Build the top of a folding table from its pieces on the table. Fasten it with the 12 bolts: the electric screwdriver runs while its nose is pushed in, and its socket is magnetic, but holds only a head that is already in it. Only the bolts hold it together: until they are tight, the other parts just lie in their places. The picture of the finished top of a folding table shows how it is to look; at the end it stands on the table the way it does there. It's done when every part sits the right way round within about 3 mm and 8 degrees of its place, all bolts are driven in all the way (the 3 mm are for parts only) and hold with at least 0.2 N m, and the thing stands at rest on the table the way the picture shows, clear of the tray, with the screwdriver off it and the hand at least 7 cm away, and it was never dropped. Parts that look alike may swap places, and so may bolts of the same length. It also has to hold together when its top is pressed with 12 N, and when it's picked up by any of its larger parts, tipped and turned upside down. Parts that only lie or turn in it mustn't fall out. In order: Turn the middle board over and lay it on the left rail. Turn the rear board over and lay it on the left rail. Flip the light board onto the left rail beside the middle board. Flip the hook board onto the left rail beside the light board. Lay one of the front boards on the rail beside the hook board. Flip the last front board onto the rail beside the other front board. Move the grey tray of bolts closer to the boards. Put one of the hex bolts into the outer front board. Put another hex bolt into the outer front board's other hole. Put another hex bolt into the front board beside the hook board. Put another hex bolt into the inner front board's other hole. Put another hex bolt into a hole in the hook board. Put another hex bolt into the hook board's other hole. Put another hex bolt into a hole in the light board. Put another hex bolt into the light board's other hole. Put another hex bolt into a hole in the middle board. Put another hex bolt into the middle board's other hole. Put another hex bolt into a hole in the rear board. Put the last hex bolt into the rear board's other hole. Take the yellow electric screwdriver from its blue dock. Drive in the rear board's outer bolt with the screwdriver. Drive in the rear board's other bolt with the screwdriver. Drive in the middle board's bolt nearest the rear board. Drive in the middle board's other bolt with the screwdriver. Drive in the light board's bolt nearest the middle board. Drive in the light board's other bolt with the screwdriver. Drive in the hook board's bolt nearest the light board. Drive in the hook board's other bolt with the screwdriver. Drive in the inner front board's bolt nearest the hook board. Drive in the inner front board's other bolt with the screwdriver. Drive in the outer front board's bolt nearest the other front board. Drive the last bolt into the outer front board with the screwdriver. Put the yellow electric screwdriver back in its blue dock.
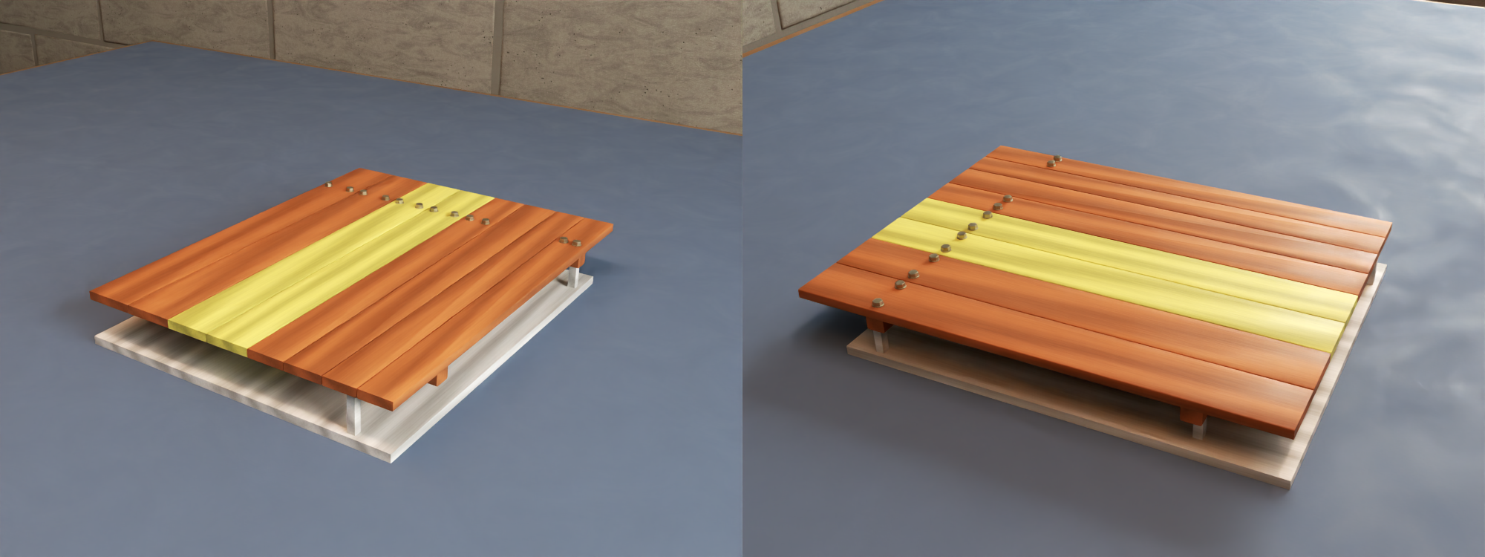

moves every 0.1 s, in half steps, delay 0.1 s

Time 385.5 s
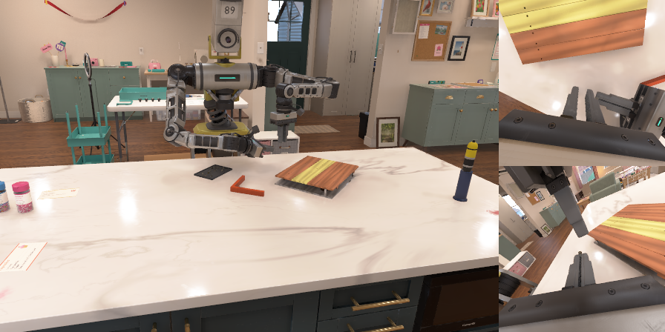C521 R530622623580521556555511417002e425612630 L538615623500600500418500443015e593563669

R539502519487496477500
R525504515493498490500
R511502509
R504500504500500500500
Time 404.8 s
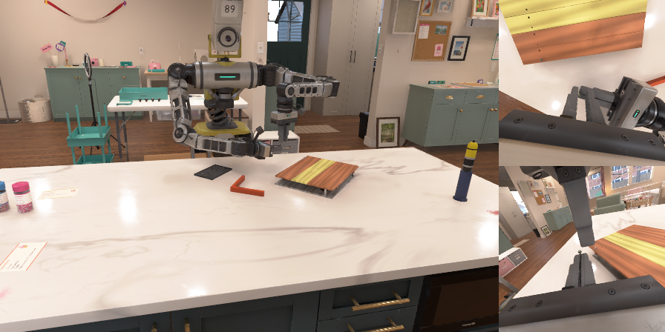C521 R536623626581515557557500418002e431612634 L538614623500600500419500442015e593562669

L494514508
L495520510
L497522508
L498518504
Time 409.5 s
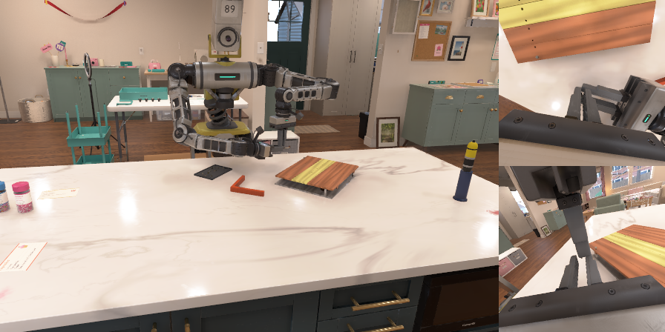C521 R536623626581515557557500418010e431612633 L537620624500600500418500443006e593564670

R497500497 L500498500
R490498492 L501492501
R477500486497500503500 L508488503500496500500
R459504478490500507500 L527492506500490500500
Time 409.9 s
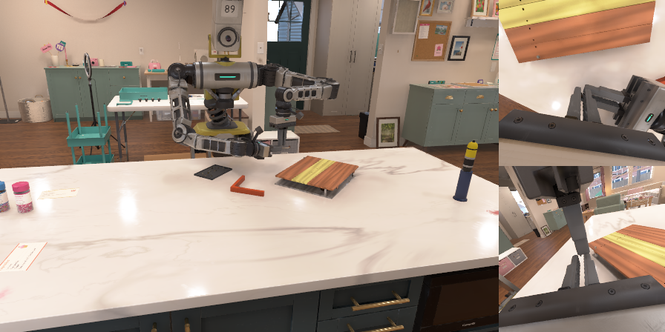C521 R535623625581516557557500418010e430612633 L537619625500600500418500442006e593564670

R442510469478498512500 L549502510500484500500
R427516463465494521500 L570518515500478500500
R414520461456492529500 L587532519500472500500
R406522458451490533500 L592538519500470500500
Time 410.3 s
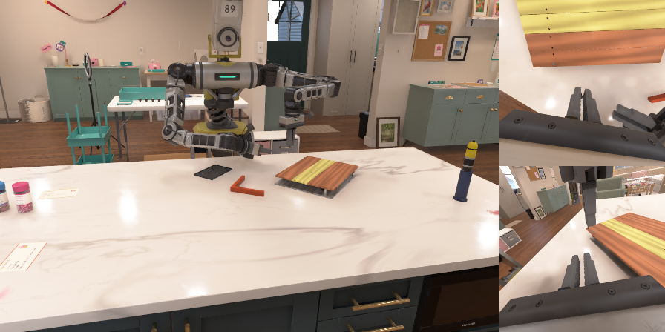C521 R521625618576536553560491420010e420610628 L549621627500600500427500432006e597563679

R402522456450486534500 L590538516500472500500
R402522456451484536500 L580538514500476500500
R402524456453482537500 L563534511499482499500
R402522456454480536500e462460478 L535526506499488499500
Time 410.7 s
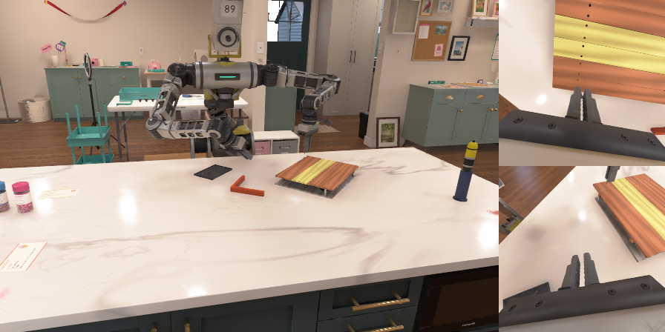C521 R500630609558571540571480432010e406600620 L568629630499600500442499419006e600562693

R402520456455478537500 L515518502
R399518456458476540500
R400518455460476542500
R403520455462476542500
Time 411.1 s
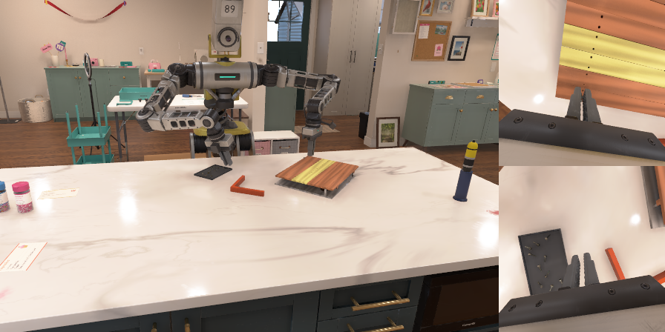C521 R478634600528594520586484452010e397591616 L571632631500600499445499417006e600562695

R416522463470480538500
R438528475477484529500
R461530487486490518500
R482526495495496510500
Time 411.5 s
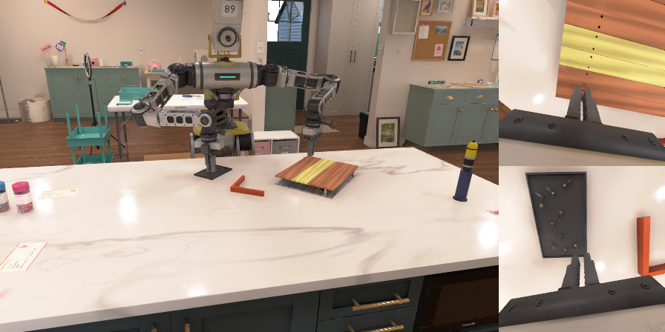C521 R462640593503600501594498466010e392586615 L571632631500600499445499417006e600562695

R497518500
R503510503
hold
hold
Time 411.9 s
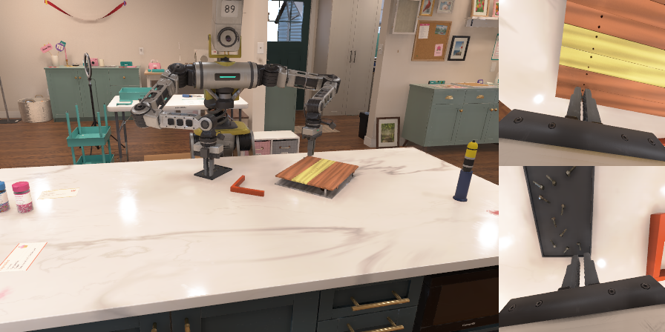C521 R461643593500600500594500467010e393587615 L571632631500600499445499417006e600562695

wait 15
R500500500500502500500
R503502506500510500500 L499504499
R504506513500520500500 L499506496
R505508514500524500500 L497506494
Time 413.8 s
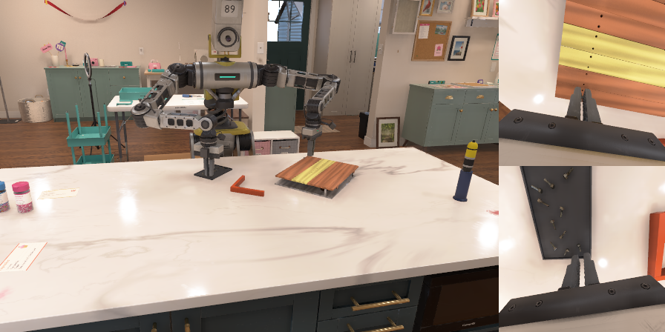C521 R462643594500600500593500462010e393587615 L571633631500600499445499417006e600562695

R502508511499520501500 L499504496
R501508507 L500504497
R500508503500504500500 L500504500
R500508500 L500504500
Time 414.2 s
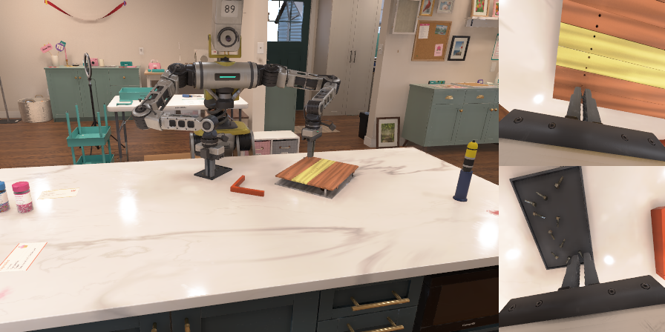C521 R462645596500600500588500452010e393589616 L571633630500600499445499417006e600563694

R499506499 L500504500
R497504497 L500506500
L500508500
R499504499 L501508501
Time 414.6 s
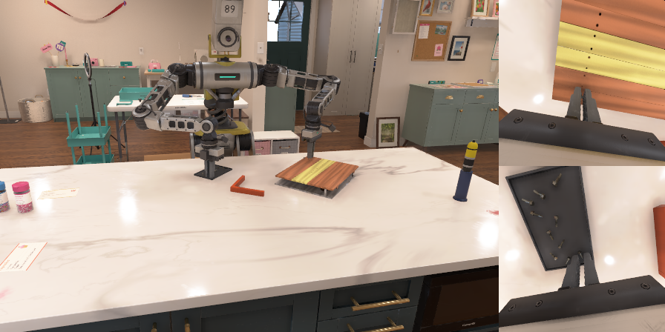C521 R462646595500600500587500451010e393589616 L571635630500600499445499417006e600563694

L501506501
L500506500
R500502500500500500503 L500508500
R500502500500500500503
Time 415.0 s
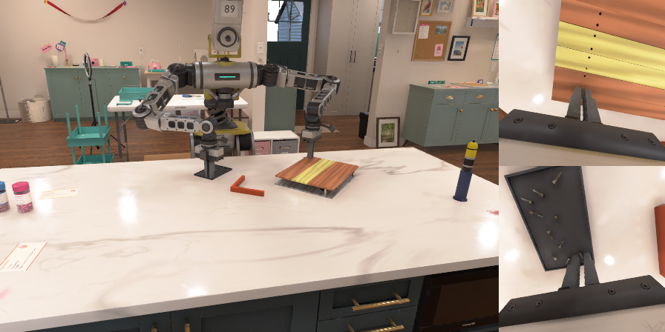C521 R462647595500600500587500451010e393589617 L571635630500600499445499417006e600563694

R500502500500500500495
hold
R501502499500500500495
hold
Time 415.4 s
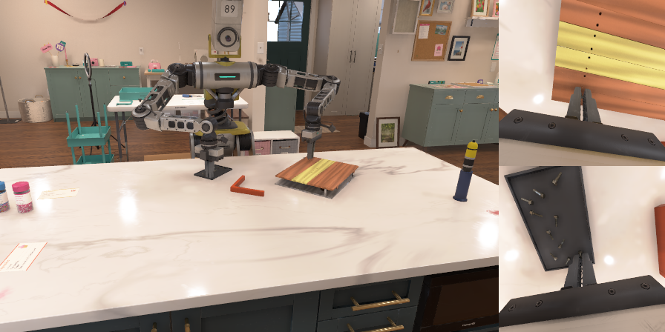C521 R462647596500600500587500451002e393589617 L571635630500600499445499417006e600563694

R501502499
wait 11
L500506500
L501502501
hold
L500502503
L499502501
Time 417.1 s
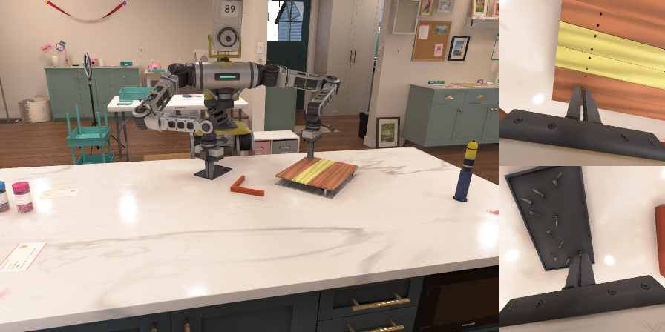C521 R462647595500600500587500451002e393589617 L571635630500600499445499417006e600563694

L500504500
hold
hold
hold
